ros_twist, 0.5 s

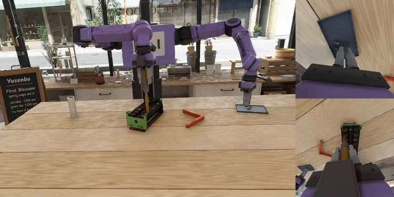R 534 -83 231, 0 1 -100, -45 -89 -1, 30. L 472 463 41, 0 0 -100, 63 -77 0, 12. Base. Camera 1412 -186 475, -93 12 -35, 14 99 -6

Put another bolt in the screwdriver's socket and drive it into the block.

right_twist: {linear: {x: 0.000, y: 0.001, z: -0.010}, angular: {x: 0.00, y: 0.00, z: 0.00}}
right_gripper: {position: 0.000}
left_twist: {linear: {x: -0.001, y: 0.000, z: 0.000}, angular: {x: 0.00, y: 0.00, z: 0.00}}
left_gripper: {position: 0.012}
cmd_vel: {linear: {x: 0.000, y: 0.000}, angular: {z: 0.000}}
